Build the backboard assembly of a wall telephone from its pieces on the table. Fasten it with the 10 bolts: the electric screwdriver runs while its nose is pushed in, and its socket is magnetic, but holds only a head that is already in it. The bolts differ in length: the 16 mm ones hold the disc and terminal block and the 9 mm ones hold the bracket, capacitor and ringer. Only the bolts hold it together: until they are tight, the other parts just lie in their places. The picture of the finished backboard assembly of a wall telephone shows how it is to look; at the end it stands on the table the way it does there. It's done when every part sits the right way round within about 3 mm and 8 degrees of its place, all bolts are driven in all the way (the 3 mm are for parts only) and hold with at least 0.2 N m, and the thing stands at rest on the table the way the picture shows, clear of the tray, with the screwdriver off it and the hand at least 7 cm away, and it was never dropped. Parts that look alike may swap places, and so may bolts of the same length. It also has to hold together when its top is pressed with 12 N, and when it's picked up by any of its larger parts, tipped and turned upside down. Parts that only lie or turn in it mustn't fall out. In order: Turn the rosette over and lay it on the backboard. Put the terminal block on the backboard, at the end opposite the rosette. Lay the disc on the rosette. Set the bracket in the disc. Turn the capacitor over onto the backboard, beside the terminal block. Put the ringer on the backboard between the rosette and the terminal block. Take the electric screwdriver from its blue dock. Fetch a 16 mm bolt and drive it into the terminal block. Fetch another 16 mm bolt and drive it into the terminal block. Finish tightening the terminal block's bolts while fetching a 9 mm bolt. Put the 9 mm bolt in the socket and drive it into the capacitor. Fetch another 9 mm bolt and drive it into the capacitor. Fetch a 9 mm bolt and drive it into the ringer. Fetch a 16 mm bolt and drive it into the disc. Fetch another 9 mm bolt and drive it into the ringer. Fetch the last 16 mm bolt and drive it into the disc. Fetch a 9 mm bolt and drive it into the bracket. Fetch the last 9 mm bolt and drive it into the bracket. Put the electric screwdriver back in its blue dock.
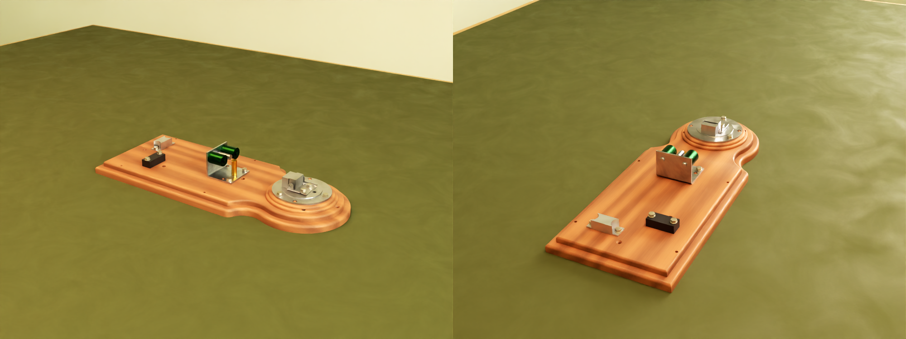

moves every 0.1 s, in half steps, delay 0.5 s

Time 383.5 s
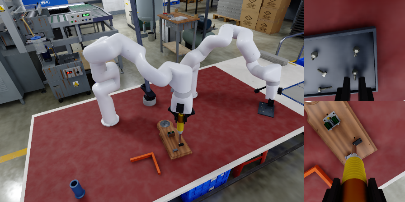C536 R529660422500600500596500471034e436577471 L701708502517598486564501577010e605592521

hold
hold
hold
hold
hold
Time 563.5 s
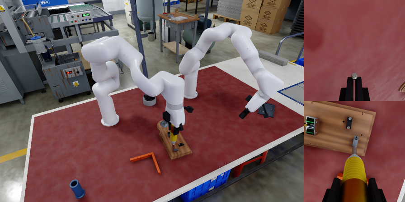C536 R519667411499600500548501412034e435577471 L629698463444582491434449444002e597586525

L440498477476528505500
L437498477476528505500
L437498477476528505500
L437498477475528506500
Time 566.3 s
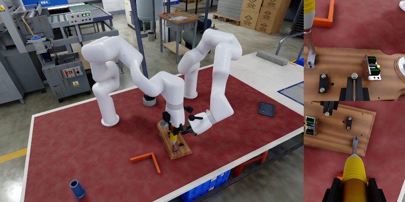C536 R519667411499600500548500412034e435577471 L532695433414550493484485598002e590590512

L500538500
L500530500
L501522498
L500514500
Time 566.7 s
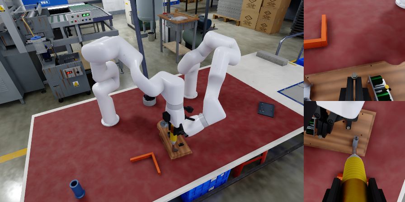C536 R519667411499600500548500412034e435577471 L523698432412547494493500600002e591594507

L499508502
hold
hold
hold
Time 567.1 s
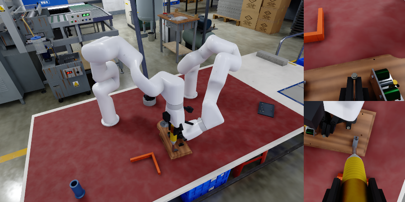C536 R519667411499600500548500412034e435577471 L523705432412547494493500600002e593599504

Le511508498
hold
hold
L500506503
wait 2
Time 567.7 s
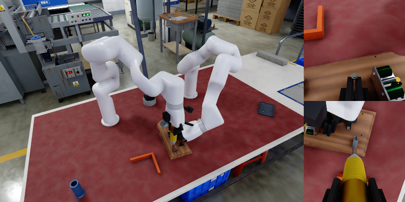C536 R519667411499600500548500412034e435577471 L523706432412547494493500600002e594599504

hold
hold
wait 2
R497506500
R497500500498496499500
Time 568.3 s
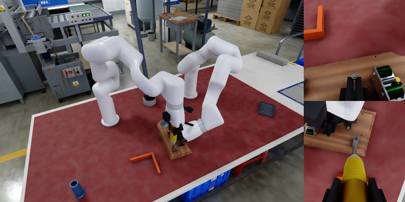C536 R519667411499600500548500412034e435577471 L523706432412547494493500600002e595599504

R498494499498494499500
R500490500
R500480500500498500500
R501464498
R501458498
R500466500
R499476502
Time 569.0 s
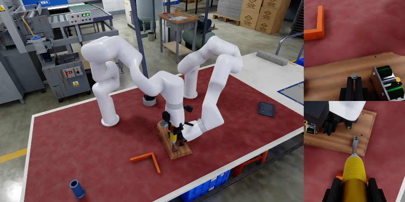C536 R518667411500600500551500414034e435577472 L523706432412547494493500600002e595599504

R500486500
R500494500
hold
hold
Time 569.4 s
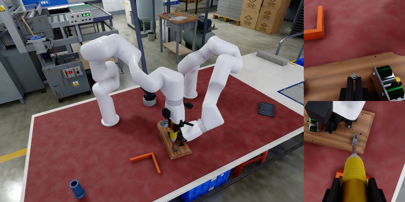C536 R518660411500600500551500414034e434576473 L523706432412547494493500600002e594599504

hold
hold
hold
hold
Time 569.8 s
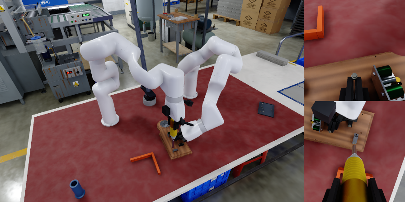C536 R518658411500600500551500414034e433576473 L523706432412547494493500600002e595599504

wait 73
L503494500
L508476496
L521452486500496500500
L537434475501492498500
R505490506500496500500 L550426468500490497500
R512476514500490500500 L553422463500488497500
R525458527498482499500 L559430475502484497500
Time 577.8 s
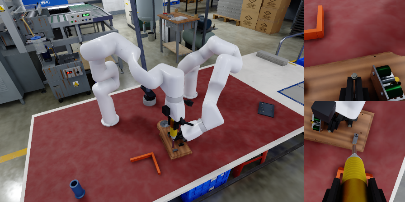C536 R518658411500600500551500414034e433576473 L523703431412547494493500600002e594598505

R532446537500476500500 L565438494502478497500
R541440549500470500500 L562468524501474496500
R546442555500466500500 L544510558502476494500
R548450559500462500500 L520542576502482497500
